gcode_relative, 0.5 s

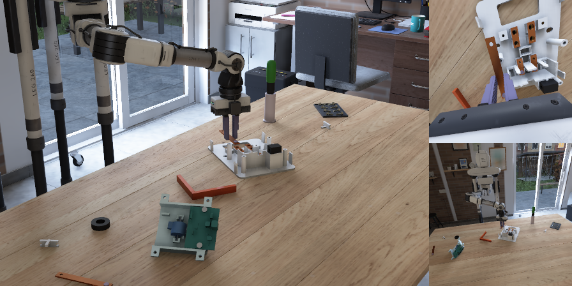R 713 123 99, 3 -2 -100, 54 84 0, 15. Base. Camera 1749 -1290 779, -57 73 -37, 79 61 0

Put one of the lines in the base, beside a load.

G91 G1 X8.1 Y25.2 Z-21.4 A-0.4 B-0.3 C2.3 S0.3
